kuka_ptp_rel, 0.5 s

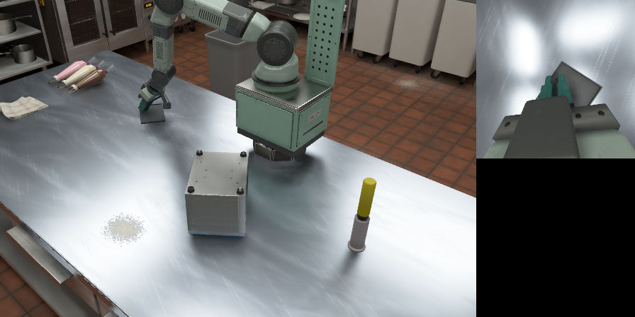R joints 62 64 -12 107 0 -25 18, 150 -576 21, 7 -58 -81, -99 -12 0, 12. Camera 1136 790 892, -62 -54 -57, -66 75 0

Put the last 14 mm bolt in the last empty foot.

PTP_REL {A1 -0.02, A2 -0.29, A3 -0.02, A4 0.21, A5 -0.03, A6 0.08, A7 -0.01}
GRIP(0.3)
